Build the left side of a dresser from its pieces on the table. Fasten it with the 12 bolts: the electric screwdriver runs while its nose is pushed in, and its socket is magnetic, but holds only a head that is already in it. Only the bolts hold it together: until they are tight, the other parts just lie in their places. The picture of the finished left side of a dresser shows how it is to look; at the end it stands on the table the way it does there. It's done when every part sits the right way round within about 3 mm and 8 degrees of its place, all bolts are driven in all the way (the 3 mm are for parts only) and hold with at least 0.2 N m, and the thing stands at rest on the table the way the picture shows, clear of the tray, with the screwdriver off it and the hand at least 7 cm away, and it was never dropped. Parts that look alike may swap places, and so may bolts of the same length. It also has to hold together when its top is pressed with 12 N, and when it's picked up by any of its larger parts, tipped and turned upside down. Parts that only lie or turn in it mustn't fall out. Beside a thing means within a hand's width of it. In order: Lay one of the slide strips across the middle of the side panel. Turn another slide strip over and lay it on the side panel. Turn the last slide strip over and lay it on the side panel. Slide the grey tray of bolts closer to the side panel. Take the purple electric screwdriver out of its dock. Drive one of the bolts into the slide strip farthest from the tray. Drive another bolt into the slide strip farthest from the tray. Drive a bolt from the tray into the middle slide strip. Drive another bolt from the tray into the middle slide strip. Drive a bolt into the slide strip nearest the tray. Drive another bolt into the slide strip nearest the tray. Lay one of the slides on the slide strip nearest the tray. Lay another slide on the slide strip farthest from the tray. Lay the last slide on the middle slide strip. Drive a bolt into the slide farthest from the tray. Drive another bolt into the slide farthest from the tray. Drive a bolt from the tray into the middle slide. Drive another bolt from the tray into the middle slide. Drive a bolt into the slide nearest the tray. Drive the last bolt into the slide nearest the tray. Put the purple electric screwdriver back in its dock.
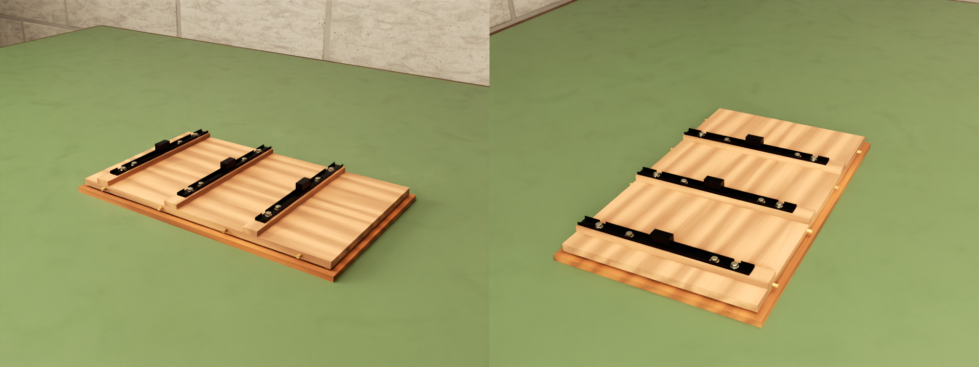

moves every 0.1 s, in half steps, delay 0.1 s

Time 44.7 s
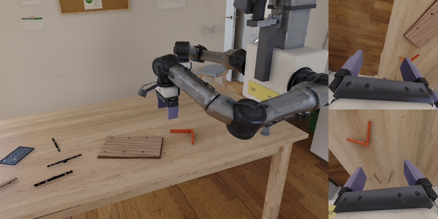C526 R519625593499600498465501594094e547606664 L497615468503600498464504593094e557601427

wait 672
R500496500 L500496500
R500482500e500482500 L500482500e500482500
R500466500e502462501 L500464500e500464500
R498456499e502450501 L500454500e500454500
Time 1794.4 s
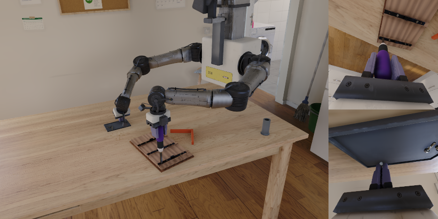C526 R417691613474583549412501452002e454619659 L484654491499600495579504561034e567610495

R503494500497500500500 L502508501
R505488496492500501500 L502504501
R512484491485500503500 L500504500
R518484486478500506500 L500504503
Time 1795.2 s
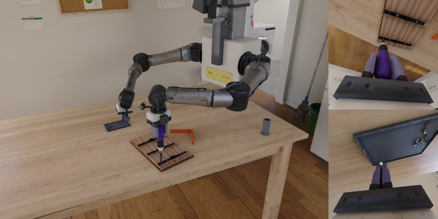C526 R423686608468591526413483454002e453616670 L486653491496600493579508561034e570610493

R529488469464498507500 L525506520487500520500
R529486469464500507500 L528508519487500523500
R528488471464500507500 L529510518487500523500
R526488472464498507500 L528510516488500521500
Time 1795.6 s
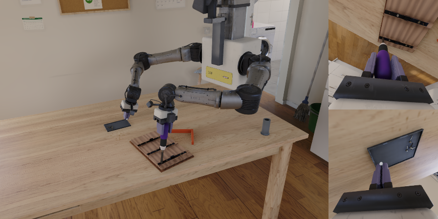C526 R429684601463593501414466461002e453617678 L491654495481597483576525559034e581612488

R528486474464498507500e504504531 L525510517489500517500
R531484471463500509500 L519506512493500512500
R532482472463500509500 L512502507497502508500
R534484473464498507500 L508490506
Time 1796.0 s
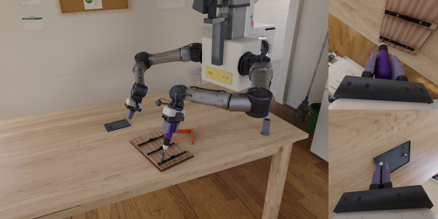C526 R436681595457587476417451472002e454619684 L495655498470592476573539557034e588614486

R531484473464498507500 L505478504500500500500
R529484472462500506500 L502470501
R531484471462500506500 L501466498
R529484472463498509500 L501470498
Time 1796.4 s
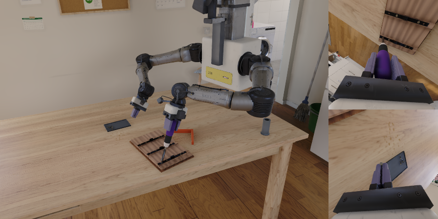C526 R443678589453575453420442487002e456624688 L496650499469592476573539556034e589612485

R529484472463498509500 L500478500e500484500
R528484474464500507500 L500488500
R528482474464500507500
R530484475463500509500
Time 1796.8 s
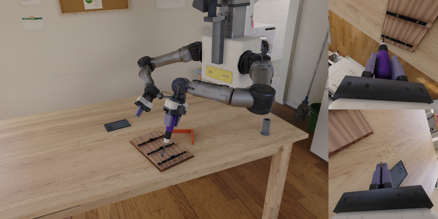C526 R449675583449557435424435503002e459631690 L496646499469592476573539556034e589610485

R533480477463498509500
R531480476463498509500
R530478475464500507500e514546495
R531478476464500507500
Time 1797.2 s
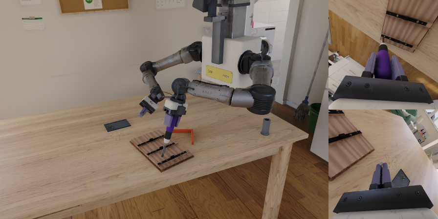C526 R455671578447534422428434521002e463641690 L496647499469592476573539556034e589610485

R532476475463500509500
R530476475463500509500
R530480475463500509514
R529482479465500509506e522544482
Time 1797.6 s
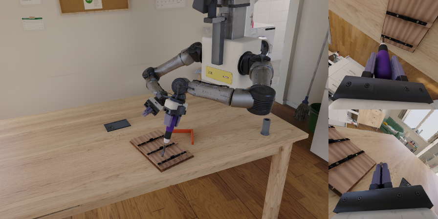C526 R462666572446508416431438538002e468652687 L497647499469592476573539556034e589611485

R526482482471498508500 Le500492500
R520486488478498506500
R512492491485500503500
R508498496493500502497 L500500500
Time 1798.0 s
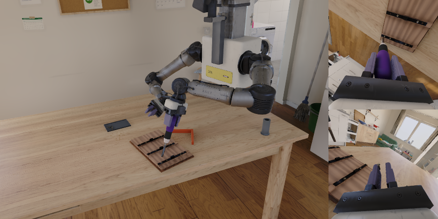C526 R467663569447489416434444549012e471657684 L496646499469592476573539556034e589610485

hold
R499500502500500500500
R497500500
R498500499500500500497
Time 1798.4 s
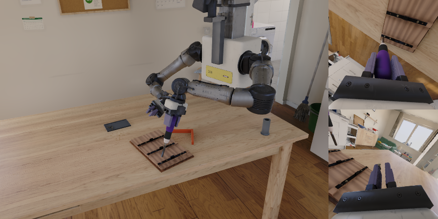C526 R467662569447487416434444551013e471657684 L496647499469592476573539556034e589610485

hold
hold
R500500500500500500497
hold
